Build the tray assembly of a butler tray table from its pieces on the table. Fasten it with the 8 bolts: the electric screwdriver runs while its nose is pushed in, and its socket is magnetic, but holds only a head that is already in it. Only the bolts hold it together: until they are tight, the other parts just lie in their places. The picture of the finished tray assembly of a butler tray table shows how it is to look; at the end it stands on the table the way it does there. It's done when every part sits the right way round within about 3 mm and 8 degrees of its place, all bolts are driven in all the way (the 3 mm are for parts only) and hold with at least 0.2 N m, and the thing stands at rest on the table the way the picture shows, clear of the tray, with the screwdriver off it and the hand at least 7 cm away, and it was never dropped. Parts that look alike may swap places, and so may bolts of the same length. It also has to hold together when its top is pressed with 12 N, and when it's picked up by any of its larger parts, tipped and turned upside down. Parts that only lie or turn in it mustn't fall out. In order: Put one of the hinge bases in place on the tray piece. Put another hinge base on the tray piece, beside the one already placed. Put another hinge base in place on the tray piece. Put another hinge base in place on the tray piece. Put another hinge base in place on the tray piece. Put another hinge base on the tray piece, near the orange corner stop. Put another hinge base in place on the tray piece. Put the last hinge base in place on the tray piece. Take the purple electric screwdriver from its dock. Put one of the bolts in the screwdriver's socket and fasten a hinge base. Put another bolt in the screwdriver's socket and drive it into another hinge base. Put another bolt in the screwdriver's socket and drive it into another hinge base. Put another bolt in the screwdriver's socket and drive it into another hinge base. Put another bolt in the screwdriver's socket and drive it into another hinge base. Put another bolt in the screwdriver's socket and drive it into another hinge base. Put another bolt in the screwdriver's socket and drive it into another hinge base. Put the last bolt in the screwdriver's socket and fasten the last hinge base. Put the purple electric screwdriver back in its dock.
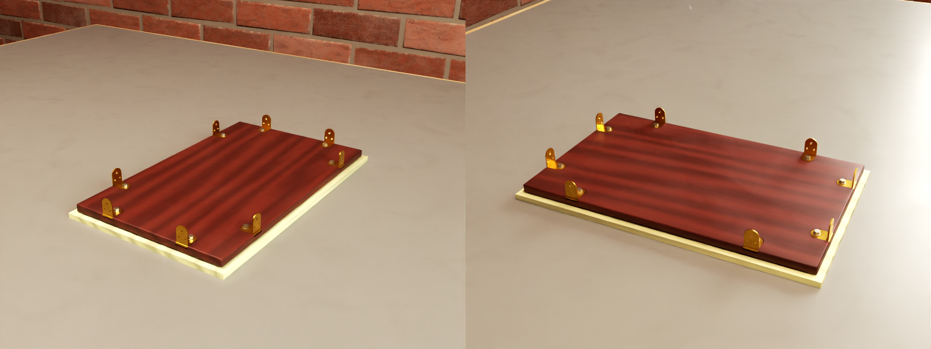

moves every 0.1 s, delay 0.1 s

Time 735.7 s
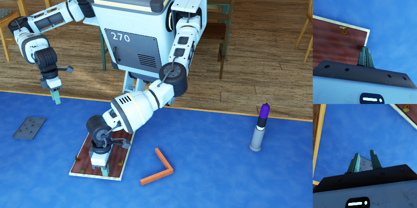C536 R389693519501600500558500418031e344634582 L453714431500600500486500401000e515637472

L501501500
L502502500
L503502499
hold
L503501499
L503500500
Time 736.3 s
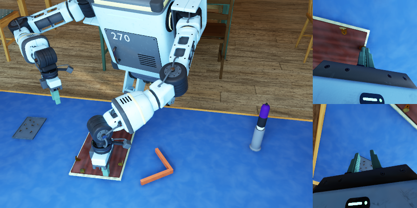C536 R389693519501600500558500418031e344634582 L454714431500600500486500401000e516637472

L503501500
L502501500
L501502500
L500502502
L499502503
L499501504500501500500
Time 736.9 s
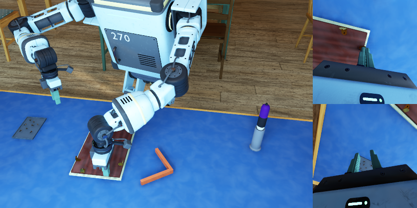C536 R389693519501600500558500418031e344634582 L454714432500600500486500401000e517637472

L500501504
L500501502500500500500
hold
L500501500
hold
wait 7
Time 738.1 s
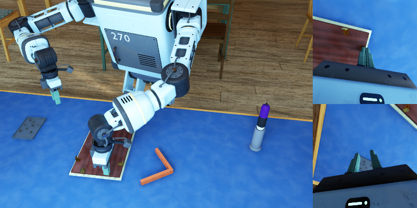C536 R389693519501600500558500418031e344634582 L454714433500600500486500401000e517637471

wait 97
L500501500500500500514
L500501500500500500512
hold
hold
L500498500
L500494500
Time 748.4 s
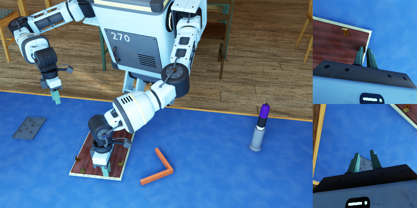C536 R389693519501600500558500418031e344634582 L454714433500600500486500401012e517637471

L504489501500500500540
L511484503500500500540
L522480504500500500537
L533478508
L541478511
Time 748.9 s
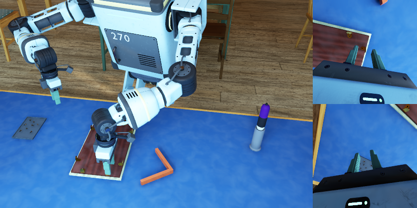C536 R389693519501600500558499418031e344634582 L459707434500600499486499401048e526634469

L544477512e551485497
L545477512
L546478512
L547478512
L548478512
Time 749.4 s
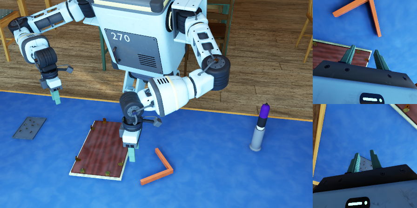C536 R389693519501600500558499418031e344634582 L482695440500600499486499401056e553627468

L547479513
L546479513
L545478511e541484519
L546477511
L547476512
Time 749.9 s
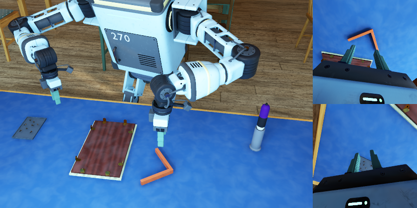C536 R389693519501600500558500418031e344634582 L507683446500600499486499401056e578620477

L548476513
L548477512
L547477512
L547477512
L547477513
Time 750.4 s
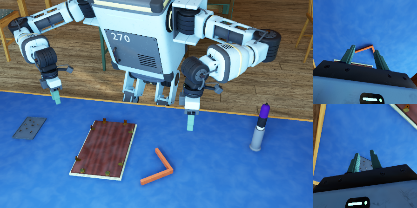C536 R389693519501600500558500418031e344634582 L533670453500600499486499401056e599613494

L547477514
L547478514
L547479514
L546480514
L547483514
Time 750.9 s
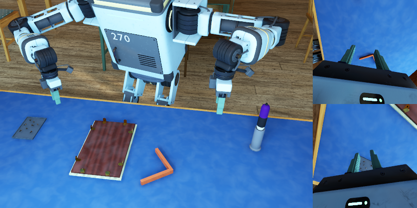C536 R389693519501600500558499418031e344634582 L558658460500600500486499401056e612609516

L548489513e511501537
L549494512
L550498513
L549501514
L547501513
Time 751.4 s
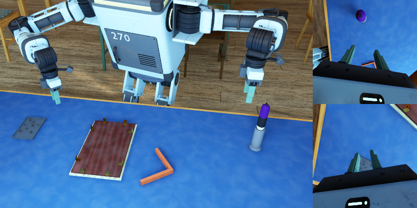C536 R389693519501600500558500418031e344634582 L585653468499600500486500401056e618608537

L541501511e501502523
L530500508
L517499504
L507498502
hold
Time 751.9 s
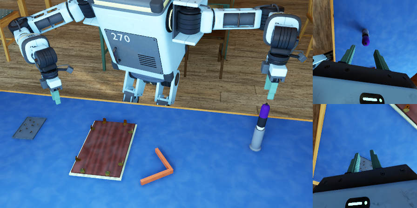C536 R389693519501600500558500418031e344634581 L603653473499600500486500401056e619608548

hold
hold
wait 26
L500501499
L499505499
L499511498
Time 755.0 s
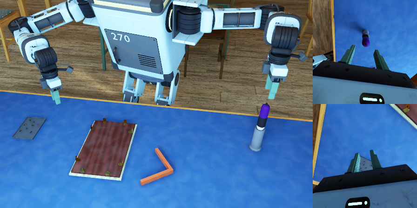C536 R389693519501600500558500418031e344634581 L604653473500600500486500401056e619608548

L499520498
L498528499
L499534499e500504499
L499537499
L499535498
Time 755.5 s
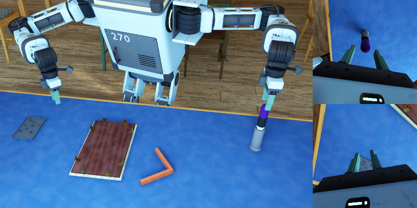C536 R389693519501600500558500418031e344634581 L603667472500600500486500401056e619609547

L499530499
L499524500
L500519500e500504498
L500512500
L500507500
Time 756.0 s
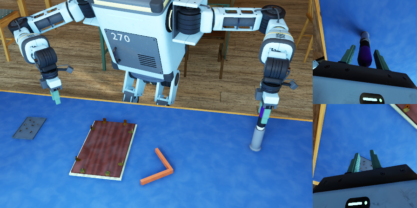C536 R389693519501600500558500418031e344634581 L603681471500600500486500401056e619610545

L500503500
hold
hold
L500500500500500500460
L500500500500500500460
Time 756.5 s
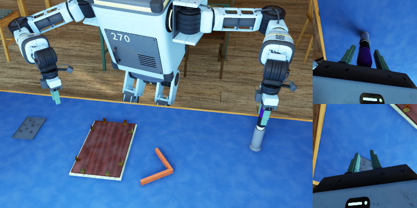C536 R389693519501600500558500418031e344634581 L603682471500600500486500401056e619610545

L500500500500500500460
L500500500500500500464
hold
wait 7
L500498499
L500494499
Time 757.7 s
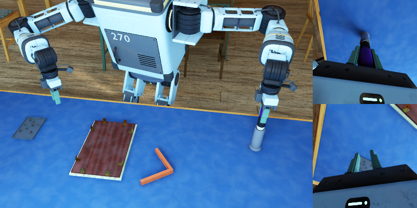C536 R389693519501600500558500418031e344634581 L603682472500600501486501401032e619610545

L500487498
L501479499
L501472500
L500466500e500500503
L500463500
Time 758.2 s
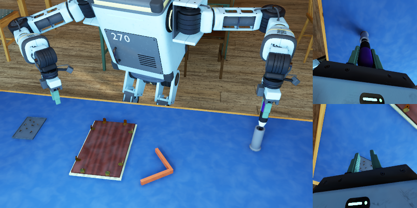C536 R389693519501600500558500418031e344634581 L603674471500600500486500401032e619609546

L500463501
L500465501
L499468501e500500497
L499473500
L499481499
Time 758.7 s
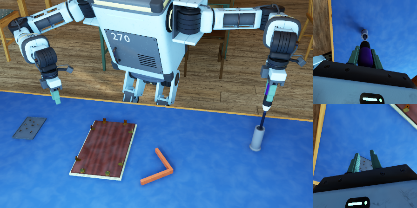C536 R389693519501600500558500418031e344634581 L603655472500600500486500401032e619608547

L500489499
L500494500
L500498500
hold
hold
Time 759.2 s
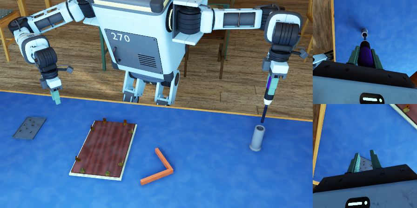C536 R389693519501600500558500418031e344634581 L603649471500600500486500401032e619608546

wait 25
R499500500 L499499500
R497500499500502500500 L495498500500502500500
R492501497500505500478 L489497500500504501500
R483503495500509500500 L477498501501508502500
R475506492500513500500 L465499502501511503500e500503490
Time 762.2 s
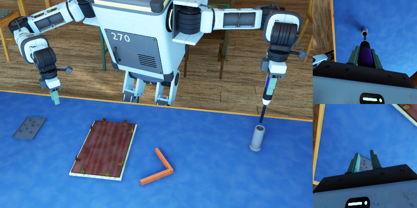C536 R387693518501600500555500416029e344634582 L601649471499600500483500401032e619608545

R467511489500518500500 L455500502501515504500
R462514487500521500500 L451501502501517504500
R460516487500523500500 L449504503502518505500
R460513487500523500500 L448504503501518505500e496503477
R462514487499522500500e500504497 L448504503501518505500
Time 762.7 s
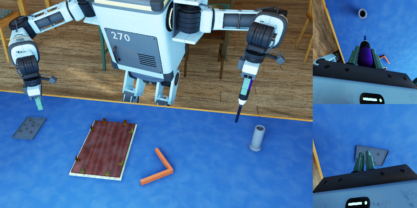C536 R370699512501600500524500403008e343634584 L577650472493600503457500410032e618608537

R463515487499520501500 L448504502500518506500
R469512488499516501500 L448503501499518506500
R479517495501511500500 L447506502500518506500
R488511496500507500500 L447503501500518506500
R495507497 L449501500499517506500
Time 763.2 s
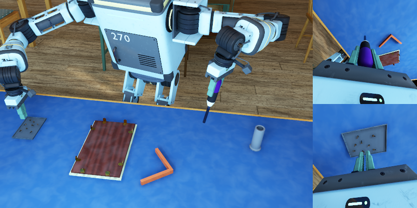C536 R352707507501600500491500400008e344637582 L549653474485599507429495430032e614609521

R499504499 L450502501499517506500
L449503502498518507500
L447504503498518507500e476501463
L447505503498517506500
L448505502497517506500e470501464
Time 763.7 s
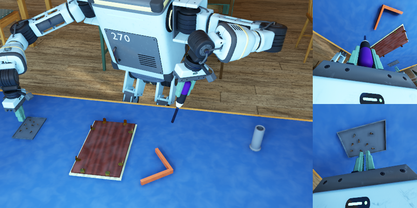C536 R351709506501600500488500401008e345637581 L521655475477597512411484457032e604610500

L450506502497517507500
L449501501497517508500
L448501501497517507500e463502468
L449501501496517507500
L449501501496516507500
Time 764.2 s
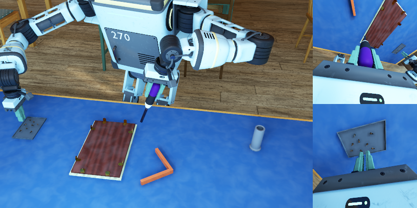C536 R351709506501600500488500401008e345637581 L493657476470594515405471488032e585612481

L449500501496516508500
L448503502496517508500
L449503501495516508500e458505483
L451503501495515508500
L457504501496513507500
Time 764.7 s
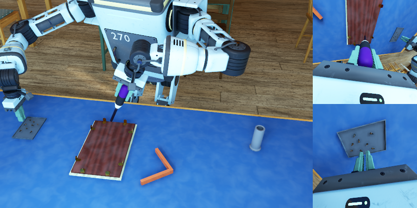C536 R351709506501600500488500401008e345638581 L465659477463591519411459521032e562615469

L465504502497511506500
L478504501498507504500
L489503501498503502500
L496501500
hold
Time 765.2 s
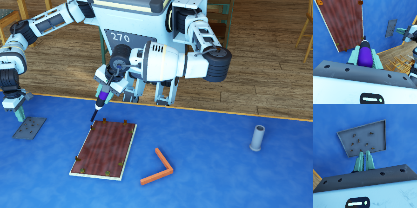C536 R351709506501600500488500401008e345638581 L449661478459589521420453537032e549618466

hold
hold
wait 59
R500500500500501500500
R500501500500504500500
R501502500500509500500
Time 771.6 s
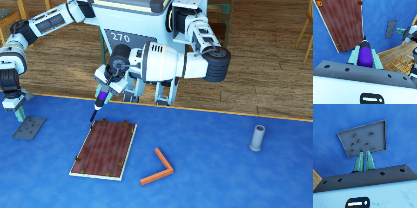C536 R351709506501600500488500401008e345638581 L448661478458589521420454537032e548618466

R502503499500517500500
R502504499500525501500
R502505499500532501500
R502507498500534500500e503503498
R502508499500529500500
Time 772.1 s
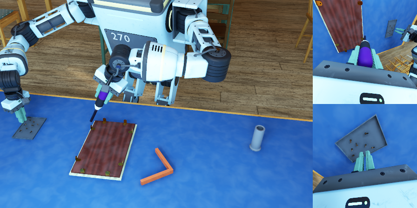C536 R352710505500600500453500412008e346640581 L448661478458589521420454537032e548618466

R502508499500520500500
R501508500500511500500
R499505499
R500503500500501500500
R500501500
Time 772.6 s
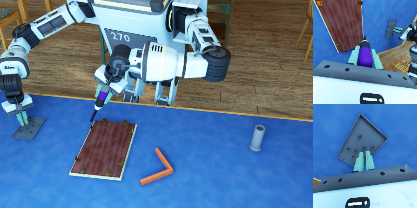C536 R352714505500600500427500432008e347642580 L448662478458589521420454537032e548618466

hold
hold
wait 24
R500501500
R501503501500502500500
R501505501500503500500
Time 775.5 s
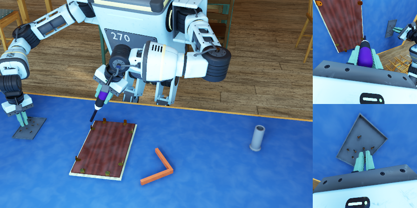C536 R352715505500600500426500432008e347642580 L448661478458589521420454537032e548618466

R500505501500504500500
R500505500500504500500
R500505500499503500500
R500506500499503500500
R500506500500502500500
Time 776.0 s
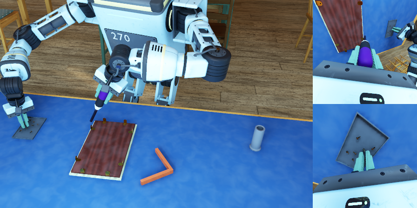C536 R352718505500600499422500437008e348643580 L448661478458589521420454537032e548618466

R501506500
R501505500500501500500
R500504501
R500500500500500500500
hold
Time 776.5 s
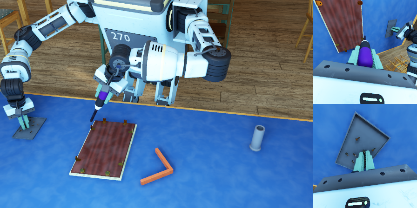C536 R353719505500600499421500439007e348644580 L449661478458589521420454537032e548618466

hold
hold
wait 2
R500500500500500500493
hold
hold
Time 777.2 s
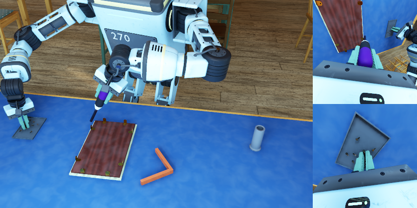C536 R353719505500600499421500439002e348644580 L448661478458589521420454537032e548618466

hold
hold
hold
hold
hold
hold
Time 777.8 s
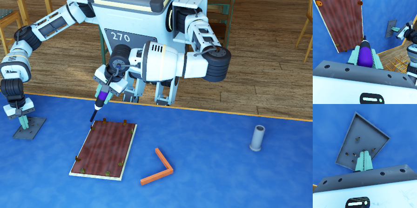C536 R353719505500600499421500439001e348644580 L448661478458589521420454537032e548618466

hold
hold
hold
hold
hold
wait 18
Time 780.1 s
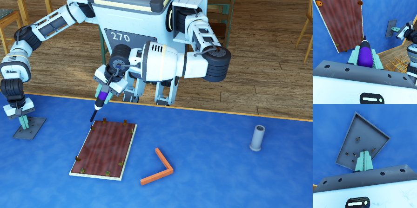C536 R353719505500600499421500439002e348644580 L448661478458589521420454537032e548618466

R500499500
R500495500
R500490500
R504485500499499499500
R511482499499498497500
R522484496497496493500
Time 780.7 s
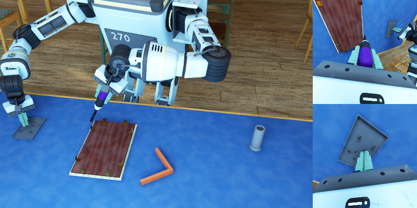C536 R354715505501600498421500438002e347643581 L448661478458589521420454537032e548618466

R534488493495494490500
R544493491493492487500
R550495489492491486500e503506500
R551496488491491485500
R552496488490491485500
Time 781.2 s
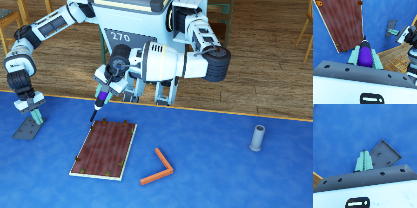C536 R375709500522597489431508428002e348644581 L448661478458589521420454537032e548618466

R553496489489491485500
R552494489489491486500
R552494490489491486500
R552494490488492486500e509514497
R552495491487493486500
